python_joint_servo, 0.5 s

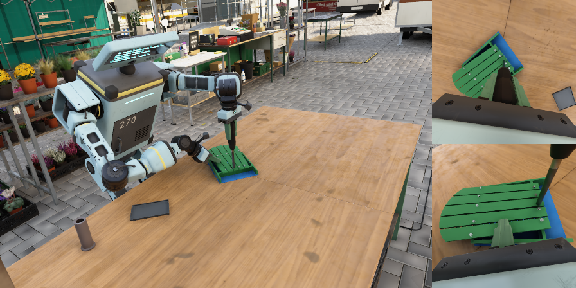R joints 77 15 -76 102 -147 51 24, 480 124 807, 38 67 -64, 87 -50 0, 0. L joints 113 23 -75 81 -97 102 58, 573 117 954, 0 0 -100, 0 -100 0, 31. Torso joints 390. Base. Camera 1285 -902 1484, -56 72 -41, 81 58 -9
right.servo_j([1.350, 0.267, -1.330, 1.789, -2.567, 0.896, 0.426])
right.gripper.move(0.000)
left.servo_j([1.973, 0.397, -1.306, 1.420, -1.696, 1.784, 1.004])
left.gripper.move(0.031)
torso.move(0.390)
base.move(0.000, 0.000, 0.000)

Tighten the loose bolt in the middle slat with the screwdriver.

right.servo_j([1.351, 0.266, -1.332, 1.782, -2.562, 0.898, 0.424])
left.servo_j([1.967, 0.397, -1.310, 1.417, -1.702, 1.776, 1.001])
left.gripper.move(0.000)
